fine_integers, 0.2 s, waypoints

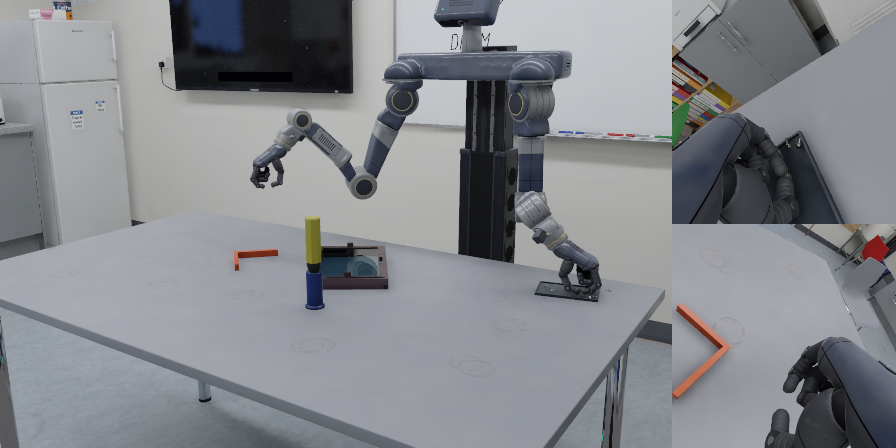R 422 -489 188, 0 0 -100, 82 -57 -1, 8, tips 17 30 107, 18 63 108, 7 43 74, -10 40 66, -21 39 60. L 334 457 1, -1 6 -100, 22 -97 -6, 0, tips 18 -38 106, 19 -54 107, 7 -44 69, -10 -41 61, -21 -40 55. Base. Camera 1988 941 602, -78 -58 -24, -59 80 -2
42247,-48924,18789,-27826,-14476,35,830,1719,3005,10653,1783,6334,10809,672,4336,7385,-1019,4006,6598,-2128,3888,5971,33386,45653,87,-30577,-3407,52,0,1780,-3808,10647,1905,-5371,10675,659,-4363,6860,-962,-4094,6116,-2119,-4018,5543,0,0,0

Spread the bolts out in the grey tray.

42244,-48917,18788,-27828,-14477,49,827,1706,2988,10660,1781,6333,10804,669,4337,7396,-1024,4015,6597,-2109,3884,5970,32944,43740,-238,-30614,-3394,110,0,1746,-4075,10532,1895,-5285,10706,651,-4364,6851,-975,-4097,6142,-2091,-4016,5539,24,-21,0
